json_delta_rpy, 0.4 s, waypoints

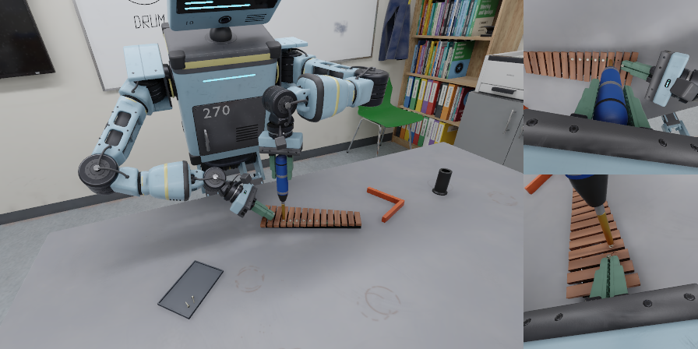R 389 28 43, 40 71 -58, 87 -50 0, 2. L 416 63 197, 0 0 -100, -57 -82 0, 34. Base. Camera 1058 -186 585, -84 25 -49, 32 95 -7

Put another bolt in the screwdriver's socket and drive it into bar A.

{"right": {"position": {"x": -2.4, "y": -4.7, "z": 5.9}, "rotation": {"roll": 0.9, "pitch": -0.5, "yaw": 0.0}, "grip": 0.00}, "left": {"position": {"x": -1.7, "y": -2.2, "z": 47.2}, "rotation": {"roll": -0.1, "pitch": 0.0, "yaw": -0.1}, "grip": 0.18}, "base": {"forward": -0.1, "left": 0.0, "turn_left": 0.0}}
